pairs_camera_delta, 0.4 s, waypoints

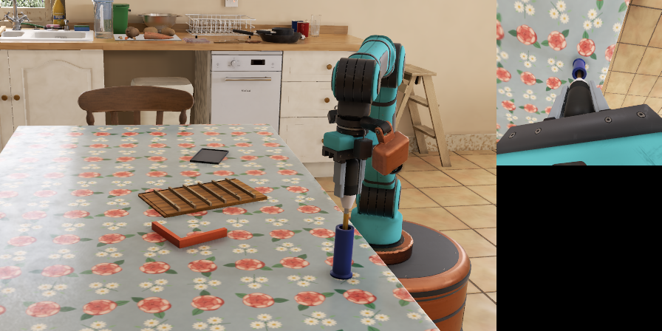R 203 48 1349, -3 95 30, 85 -14 51, 36. Base. Camera 1395, 3 -95 -30

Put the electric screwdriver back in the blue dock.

position x=-3 y=+49 z=+16 rotation rx=-0.1 ry=+0.0 rz=+0.0 grip=-10 | base forward=+0 left=+0 turn_left=+0.0
